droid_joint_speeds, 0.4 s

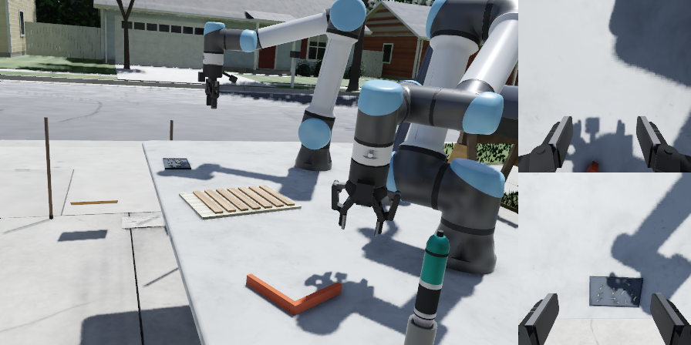R joints -29 -9 116 106 90 -29, 479 -499 231, -1 0 -100, 0 100 0, 85. L joints -34 -21 141 111 85 20, 350 427 109, -10 -17 -98, -81 58 -2, 63. Camera 846 1185 443, -31 -91 -26, -95 31 7

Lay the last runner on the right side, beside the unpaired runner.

[0.00, 0.00, 0.00, 0.00, 0.00, 0.00, 0.00, -0.94, -0.13, 0.06, -0.20, 0.05, -1.32, 0.27]
